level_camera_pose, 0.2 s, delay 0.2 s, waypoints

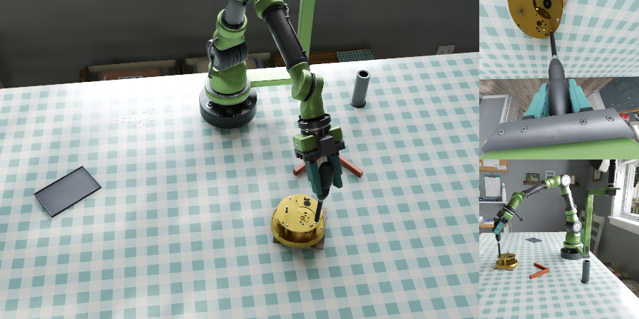R 184 988 768, 22 82 -53, 92 0 39, 39. Camera 1974, 0 76 65, 100 0 0
R546747442522582447592500539039

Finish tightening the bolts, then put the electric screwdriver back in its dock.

R546749442522582447592500539029
